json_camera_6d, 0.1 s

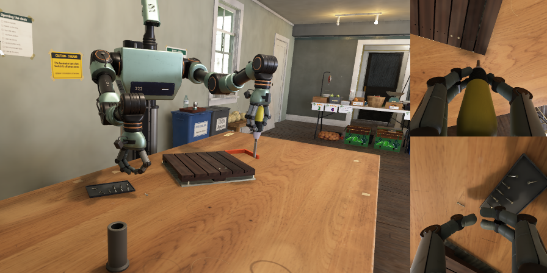R -240 125 970, -4 98 21, -93 -11 34, 5, tips 0 -12 129, 12 10 130, -12 10 130. L 200 -36 1110, -8 97 21, 81 -6 58, 23, tips 0 21 145, 12 -19 146, -12 -20 146. Base. Camera 1168, 5 -98 -21
{"right": {"position": [-0.240, 0.125, 0.970], "rotation": [-0.359, 0.179, -0.916, -0.932, -0.111, 0.344], "gripper": 0.005, "thumb": [0.000, -0.012, 0.129], "index": [0.012, 0.010, 0.130], "middle": [-0.012, 0.010, 0.130]}, "left": {"position": [0.200, -0.036, 1.110], "rotation": [-0.576, -0.215, 0.788, 0.814, -0.060, 0.578], "gripper": 0.023, "thumb": [0.000, 0.021, 0.145], "index": [0.012, -0.019, 0.146], "middle": [-0.012, -0.020, 0.146]}, "base": [0.000, 0.000, 0.000]}

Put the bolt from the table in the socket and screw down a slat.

{"right": {"position": [-0.209, 0.140, 0.973], "rotation": [-0.339, 0.182, -0.923, -0.941, -0.062, 0.333], "gripper": 0.005, "thumb": [0.000, -0.012, 0.130], "index": [0.012, 0.010, 0.131], "middle": [-0.012, 0.010, 0.131]}, "left": {"position": [0.200, -0.037, 1.110], "rotation": [-0.577, -0.214, 0.788, 0.813, -0.060, 0.579], "gripper": 0.009, "thumb": [0.000, 0.000, 0.137], "index": [0.012, -0.002, 0.140], "middle": [-0.012, -0.002, 0.138]}, "base": [0.000, 0.000, 0.000]}
